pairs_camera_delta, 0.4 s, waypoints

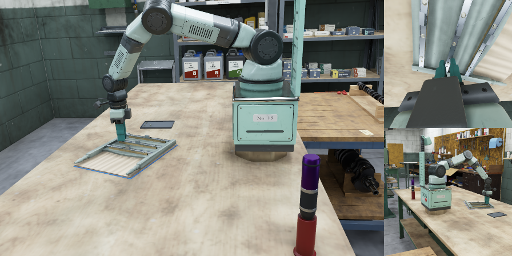R -280 35 1390, 5 94 33, -3 34 -94, 14. Camera 1284, -5 -94 -33

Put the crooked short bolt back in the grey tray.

position x=+3 y=-16 z=-6 rotation rx=-0.3 ry=-7.7 rz=-2.7
